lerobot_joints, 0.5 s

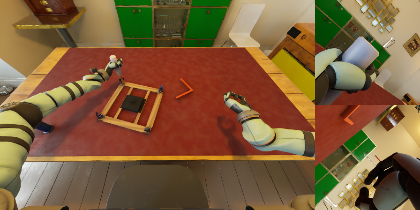R joints 36 96 -67 138 -27 -73 55, 470 -355 173, 84 -54 -1, 54 84 -5, 1, tips 15 29 90, 15 50 92, 6 36 62. L joints 64 53 -69 63 30 40 116, 687 182 177, 15 -99 7, -99 -15 -7, 0, tips 31 -55 86, 16 -29 61, 4 -28 60. Torso joints 194. Base. Head 0 46. Camera 167 -1 540, 55 0 -84, 0 -100 0
{"right_j1.pos": 36.0, "right_j2.pos": 96.4, "right_j3.pos": -67.2, "right_j4.pos": 138.1, "right_j5.pos": -26.7, "right_j6.pos": -73.4, "right_j7.pos": 55.0, "right_grip.pos": 2, "right_thumb_x.pos": 14.6, "right_thumb_y.pos": 29.1, "right_thumb_z.pos": 90.2, "right_index_x.pos": 15.5, "right_index_y.pos": 49.6, "right_index_z.pos": 91.9, "right_middle_x.pos": 5.7, "right_middle_y.pos": 36.4, "right_middle_z.pos": 61.8, "left_j1.pos": 64.1, "left_j2.pos": 53.0, "left_j3.pos": -68.5, "left_j4.pos": 62.6, "left_j5.pos": 29.8, "left_j6.pos": 40.3, "left_j7.pos": 116.4, "left_grip.pos": 0, "left_thumb_x.pos": 30.7, "left_thumb_y.pos": -54.7, "left_thumb_z.pos": 85.8, "left_index_x.pos": 16.2, "left_index_y.pos": -28.8, "left_index_z.pos": 61.0, "left_middle_x.pos": 4.1, "left_middle_y.pos": -27.8, "left_middle_z.pos": 60.3, "t1.pos": 194.2, "forward.pos": 0.0, "left.pos": 0.0, "turn_left.pos": 0.0, "pan.pos": -0.1, "tilt.pos": 46.0}

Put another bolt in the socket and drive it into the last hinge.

{"right_j1.pos": 36.1, "right_j2.pos": 96.4, "right_j3.pos": -67.1, "right_j4.pos": 138.1, "right_j5.pos": -26.4, "right_j6.pos": -73.4, "right_j7.pos": 54.9, "right_grip.pos": 2, "right_thumb_x.pos": 14.6, "right_thumb_y.pos": 29.0, "right_thumb_z.pos": 90.2, "right_index_x.pos": 15.5, "right_index_y.pos": 49.7, "right_index_z.pos": 91.9, "right_middle_x.pos": 5.7, "right_middle_y.pos": 36.1, "right_middle_z.pos": 61.6, "left_j1.pos": 63.9, "left_j2.pos": 52.7, "left_j3.pos": -68.7, "left_j4.pos": 61.8, "left_j5.pos": 29.5, "left_j6.pos": 40.9, "left_j7.pos": 116.4, "left_grip.pos": 0, "left_thumb_x.pos": 28.8, "left_thumb_y.pos": -61.1, "left_thumb_z.pos": 82.0, "left_index_x.pos": 17.7, "left_index_y.pos": -36.8, "left_index_z.pos": 44.0, "left_middle_x.pos": 5.1, "left_middle_y.pos": -37.8, "left_middle_z.pos": 47.3, "t1.pos": 193.8, "forward.pos": 0.0, "left.pos": -0.2, "turn_left.pos": 0.0, "pan.pos": -0.3, "tilt.pos": 45.9}
